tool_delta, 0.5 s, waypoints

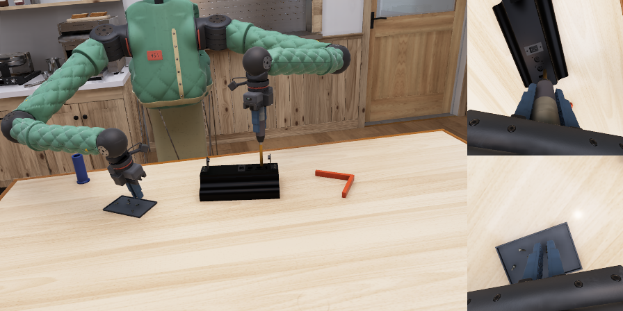R -358 594 1118, 14 96 22, 85 0 -53, 9. L 52 421 1200, -1 100 0, 55 0 84, 31. Base. Camera 635, -3 39 92, 100 8 0

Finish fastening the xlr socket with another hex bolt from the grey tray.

R495500517499499504501 L500500504499500500490 B500500500
